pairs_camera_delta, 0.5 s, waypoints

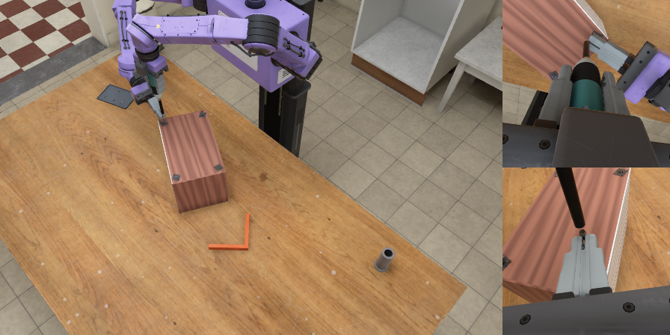R -310 -183 1524, 54 83 -11, -81 48 -34, 2. L -300 -257 1397, 0 59 81, -79 -50 36, 31. Base. Camera 2122, 0 -59 -81

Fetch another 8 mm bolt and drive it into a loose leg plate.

R: position x=+0 y=+0 z=+0 rotation rx=-0.1 ry=+0.0 rz=+0.0 grip=-1 | L: position x=-2 y=+1 z=+6 rotation rx=+0.0 ry=-0.1 rz=+0.1 grip=-31 | base forward=+0 left=+0 turn_left=+0.0
